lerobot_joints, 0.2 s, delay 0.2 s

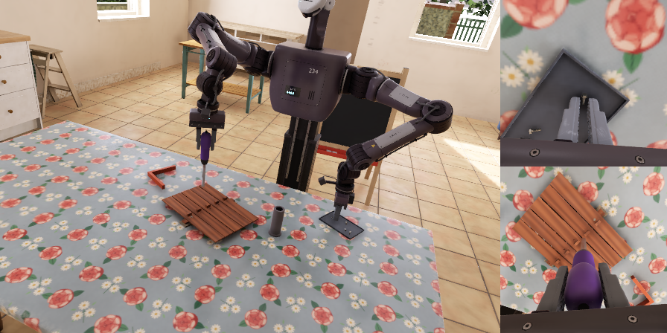R joints 120 29 -124 83 -75 28 -68, 557 -197 292, 0 0 -100, 47 -88 0, 35. L joints 81 64 -126 120 -52 -24 -125, 301 265 17, 0 0 -100, -99 -10 0, 9. Torso joints 758. Base. Camera 1495 277 781, -84 -28 -46, -37 92 12
{"right_j1.pos": 120.1, "right_j2.pos": 28.8, "right_j3.pos": -123.5, "right_j4.pos": 83.4, "right_j5.pos": -75.3, "right_j6.pos": 27.8, "right_j7.pos": -67.7, "right_grip.pos": 31, "left_j1.pos": 81.2, "left_j2.pos": 64.2, "left_j3.pos": -125.6, "left_j4.pos": 120.1, "left_j5.pos": -52.1, "left_j6.pos": -23.9, "left_j7.pos": -125.2, "left_grip.pos": 8, "t1.pos": 757.5, "forward.pos": 0.0, "left.pos": 0.0, "turn_left.pos": 0.0}

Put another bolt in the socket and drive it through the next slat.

{"right_j1.pos": 120.1, "right_j2.pos": 28.7, "right_j3.pos": -123.5, "right_j4.pos": 83.3, "right_j5.pos": -75.4, "right_j6.pos": 27.9, "right_j7.pos": -67.7, "right_grip.pos": 0, "left_j1.pos": 80.6, "left_j2.pos": 64.1, "left_j3.pos": -125.7, "left_j4.pos": 119.4, "left_j5.pos": -51.2, "left_j6.pos": -23.9, "left_j7.pos": -125.9, "left_grip.pos": 9, "t1.pos": 757.5, "forward.pos": 0.1, "left.pos": -0.1, "turn_left.pos": 0.0}
